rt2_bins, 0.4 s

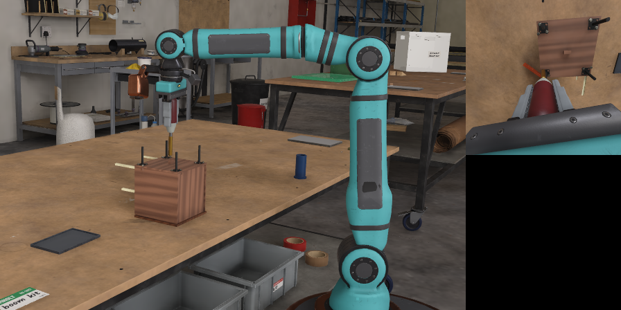R 593 239 266, 3 -4 -100, -21 98 -5, 34. Base. Camera -509 1653 555, 52 -83 -21, -84 -54 3

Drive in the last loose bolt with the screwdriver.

0 130 126 128 131 132 133 255 128 128 128
